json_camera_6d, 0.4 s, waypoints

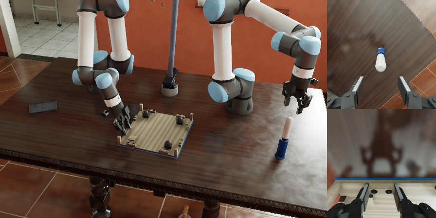R -190 97 1708, 32 84 43, 31 -53 79, 46. L 546 -13 1435, -2 83 55, 45 50 -74, 63. Camera 1075, 1 -83 -56
{"right": {"position": [-0.190, 0.097, 1.708], "rotation": [-0.894, 0.117, 0.433, 0.314, -0.526, 0.790], "gripper": 0.046}, "left": {"position": [0.546, -0.013, 1.435], "rotation": [0.892, -0.230, 0.388, 0.450, 0.501, -0.739], "gripper": 0.063}}

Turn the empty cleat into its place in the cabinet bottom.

{"right": {"position": [-0.190, 0.097, 1.708], "rotation": [-0.896, 0.121, 0.427, 0.306, -0.528, 0.792], "gripper": 0.061}, "left": {"position": [0.546, -0.013, 1.435], "rotation": [0.892, -0.229, 0.388, 0.451, 0.500, -0.740], "gripper": 0.063}}
